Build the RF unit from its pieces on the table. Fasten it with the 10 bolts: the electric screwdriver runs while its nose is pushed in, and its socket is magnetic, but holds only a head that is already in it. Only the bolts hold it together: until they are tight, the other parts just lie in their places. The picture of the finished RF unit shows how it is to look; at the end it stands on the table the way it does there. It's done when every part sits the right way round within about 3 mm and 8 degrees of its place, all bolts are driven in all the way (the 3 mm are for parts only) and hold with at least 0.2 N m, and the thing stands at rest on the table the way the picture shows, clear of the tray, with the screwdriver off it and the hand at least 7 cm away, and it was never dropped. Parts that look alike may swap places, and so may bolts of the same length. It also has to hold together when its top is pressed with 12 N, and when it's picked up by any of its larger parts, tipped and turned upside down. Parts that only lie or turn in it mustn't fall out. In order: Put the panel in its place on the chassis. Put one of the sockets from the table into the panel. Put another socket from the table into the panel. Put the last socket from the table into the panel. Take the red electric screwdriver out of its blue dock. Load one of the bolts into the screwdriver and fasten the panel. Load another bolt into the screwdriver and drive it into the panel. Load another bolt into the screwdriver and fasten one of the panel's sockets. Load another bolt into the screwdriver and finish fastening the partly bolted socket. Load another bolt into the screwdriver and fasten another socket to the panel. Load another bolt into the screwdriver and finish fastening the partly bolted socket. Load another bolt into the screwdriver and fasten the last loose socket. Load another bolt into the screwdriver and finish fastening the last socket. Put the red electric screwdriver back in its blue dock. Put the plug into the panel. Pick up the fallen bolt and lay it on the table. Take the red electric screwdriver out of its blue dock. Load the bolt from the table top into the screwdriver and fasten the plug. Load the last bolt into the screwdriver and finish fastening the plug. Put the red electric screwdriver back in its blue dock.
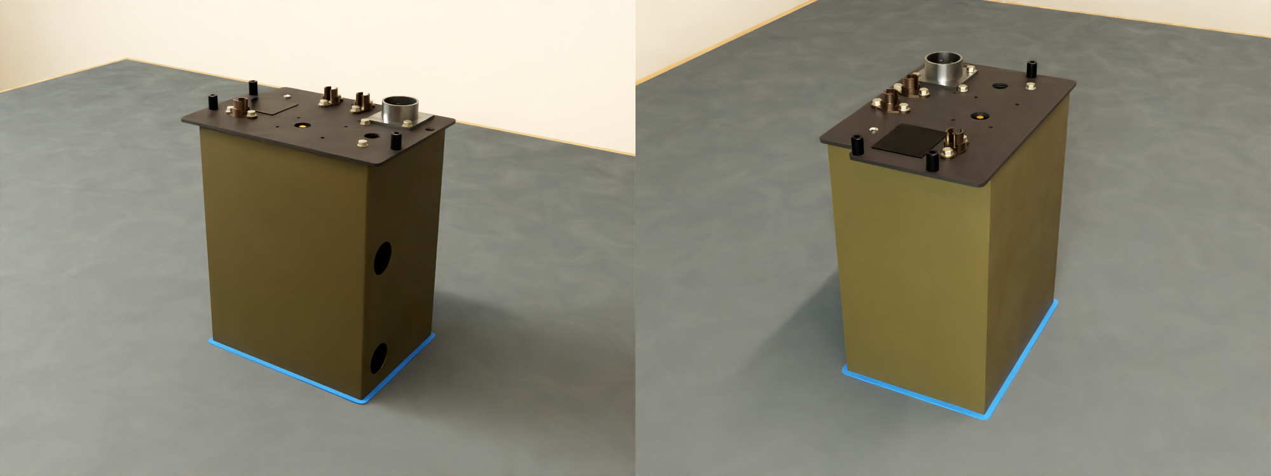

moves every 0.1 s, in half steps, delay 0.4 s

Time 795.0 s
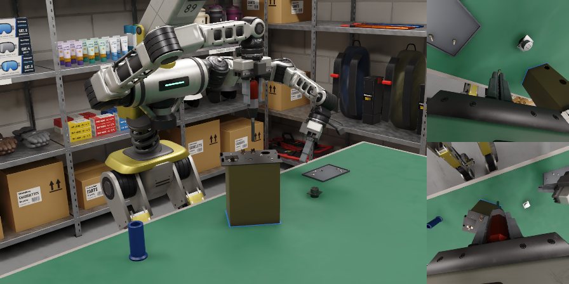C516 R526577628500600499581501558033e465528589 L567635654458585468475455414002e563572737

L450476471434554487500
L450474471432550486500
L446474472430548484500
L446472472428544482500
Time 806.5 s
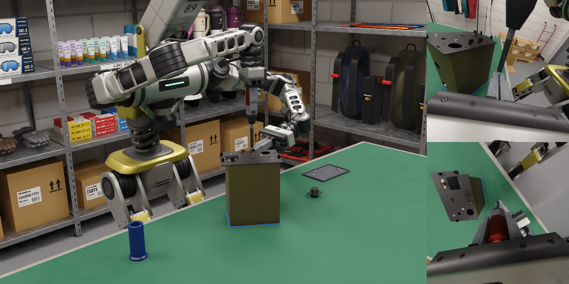C516 R525582630500600500480500598033e468537586 L525617630421523444442500581003e563586731

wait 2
R500496500 L502500502
R500490500 L509498507
R500482500500502500500 L517496512502500500500
R497470492500508500500 L524500519510498501500
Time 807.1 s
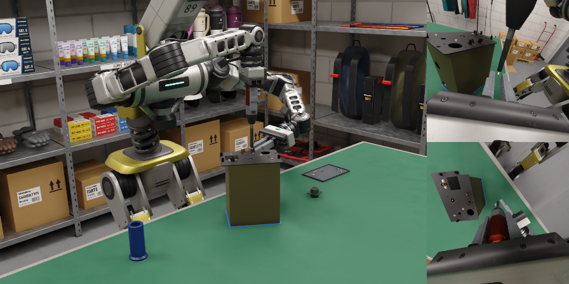C516 R524582630500600500480500598033e468537586 L525617630421523444442500581013e563586731

R492460483500518498500 L533504524520498502503
R490450469500534498500 L544510533534496502500
R489448457500550500500e471466489 L553516540549492502494
R487454443500564500500 L560526550563488503500
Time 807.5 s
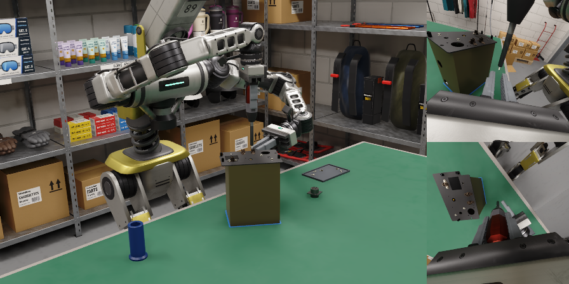C516 R525581630500600500481500598033e468536587 L527616631421524444442500581013e563585732

R484464433500576500500 L567534557573482504500
R482484430500580500500 L569538559579478501500
R480502434500578500500 L567538559580474499500
R481516444500568500500e465496474 L567538557578468495500
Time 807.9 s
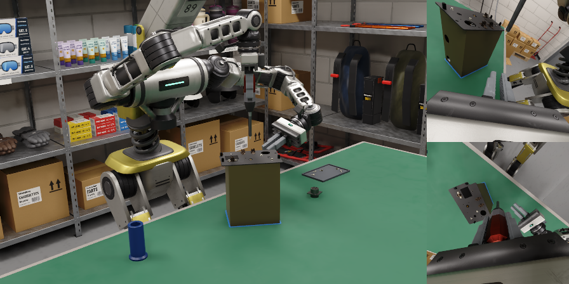C516 R523571624500600500505500600033e464531585 L536618638422536448439479576010e563579735

R485518457500554500500 L569538559577464491503
R491516473500538500500 L571538560575460487500
R494514485500524500500 L571536558571456484500
R497508492 L571534556568454478496
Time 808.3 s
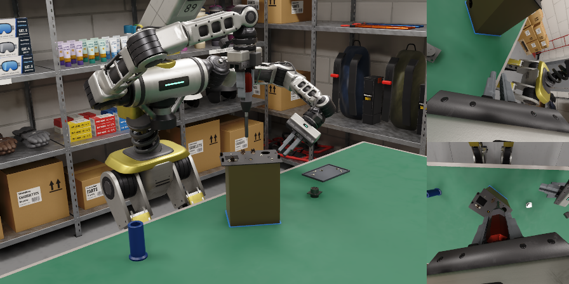C516 R519568608500600500564500577033e455528579 L552627652430563466428441537010e563576736

L569532555566452474500e507494487
R500498500500500502500 L567534555561450473500
L562534553555450470500
R500498502500500500500 L554534546545458471500
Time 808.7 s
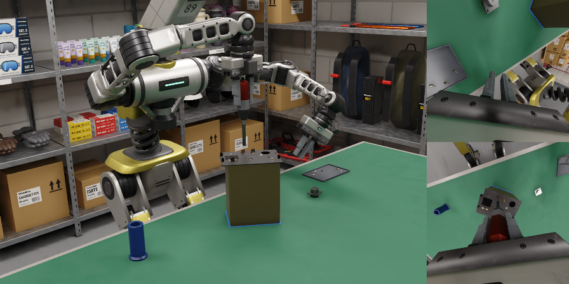C516 R517572602500600500581500558033e451528575 L567635665445582486420443479013e564575735

L545530539535466476500
L533530528524474481500
L523528522517482486500
L512524513
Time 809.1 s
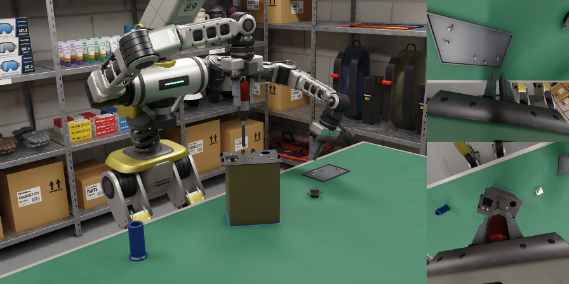C516 R517572602499600500581501558033e451528575 L581642677464593509429479433008e565574732

L503518506502498498500
L498514502
L498510500
hold
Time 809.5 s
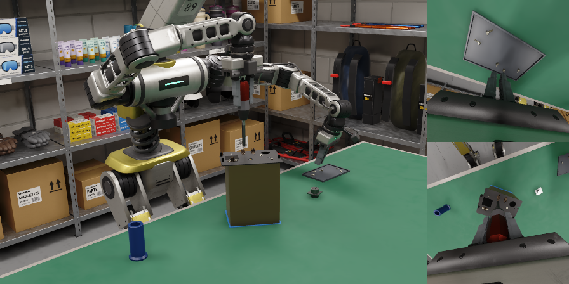C516 R517572602500600500581500558033e451528575 L588648683474595519440500420008e565576731

hold
hold
hold
hold
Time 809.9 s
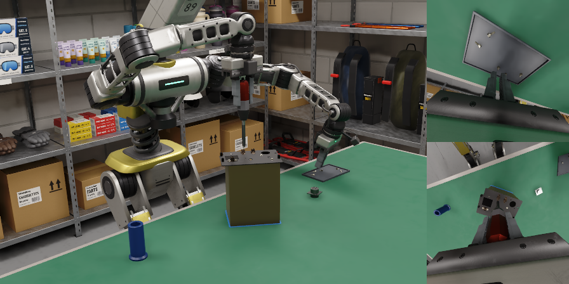C516 R517572602500600500581500558033e451528575 L588650683474595519441500420008e565577730

hold
hold
hold
hold
hold
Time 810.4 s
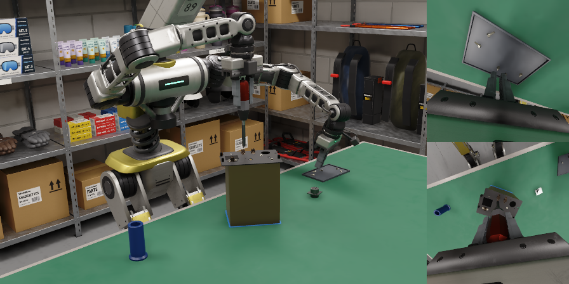C516 R517572602500600500581500558033e451528575 L588650683474595519440500420008e565577730

hold
hold
hold
hold
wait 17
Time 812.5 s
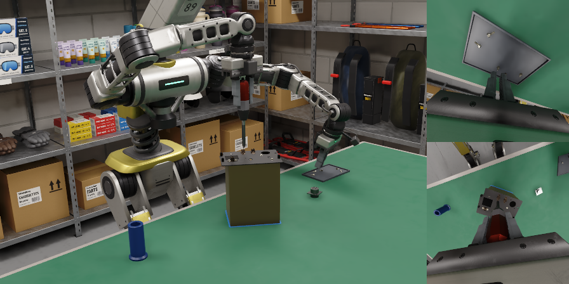C516 R517572602500600500581500558033e451528575 L588650683474595519440500420008e565577730

hold
hold
hold
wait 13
R500502500
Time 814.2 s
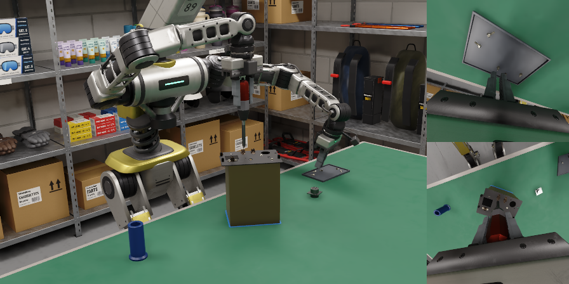C516 R517572602500600500581500558033e451528575 L588650683474595519440500420008e565577730

R500508502
R500512502
R500514504
R500512502
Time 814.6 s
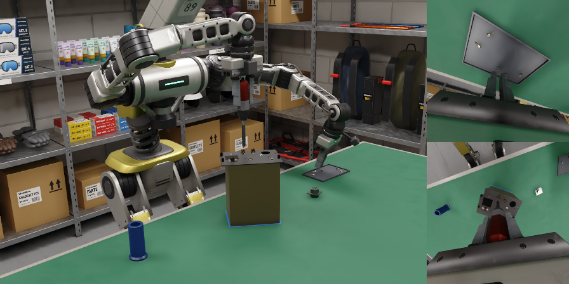C516 R517572602500600500581500558033e451528575 L588650683474595519440500420008e565577730

R498508500
R498506500
hold
R500504500
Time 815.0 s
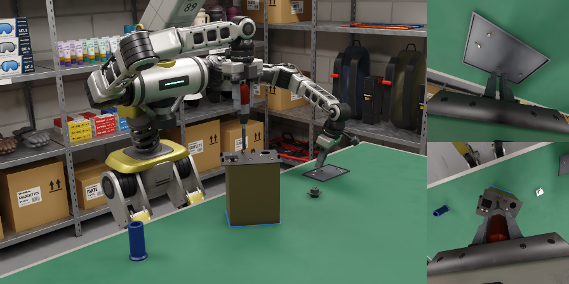C516 R517575603500600500581500558033e451529574 L588650683474595519440500420008e565577730

hold
hold
hold
hold
hold
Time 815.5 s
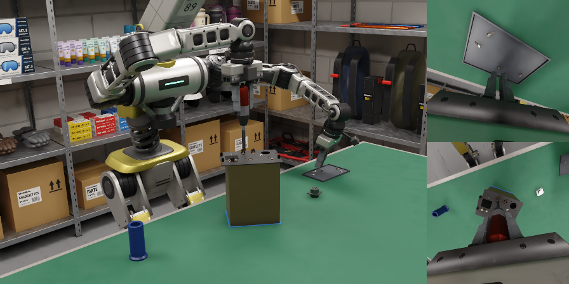C516 R517576603500600499581500558033e451530574 L588650683474595519440500420008e565577730

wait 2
R500502500
R500500500
R500500502
hold
R498500504
hold
R496500502
R496500498
R496500496
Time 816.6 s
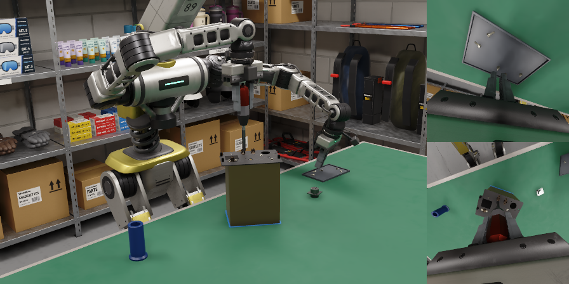C516 R517576603500600499581500558033e451530574 L588650683474595519440500420008e565577730

R498502496
R500500498
R504498498
R504498500
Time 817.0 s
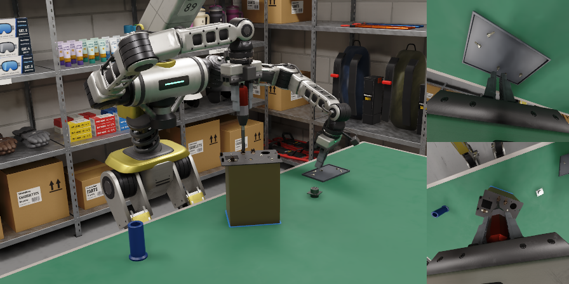C516 R516576603500600499581500558033e450529574 L588650683474595519440500420008e565577730

R502498502
R500498504
R498498504
R496498502
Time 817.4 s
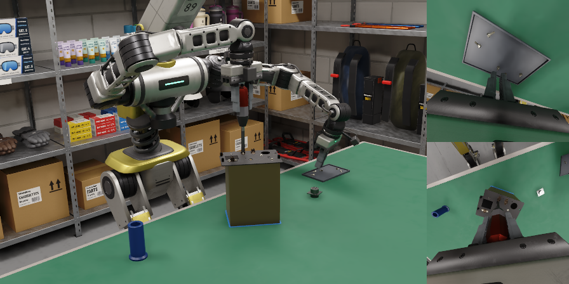C516 R516576603500600500581500558033e451530574 L588650683474595519440500420008e565577730

R496496498
R498496496
R502498498
R504500500
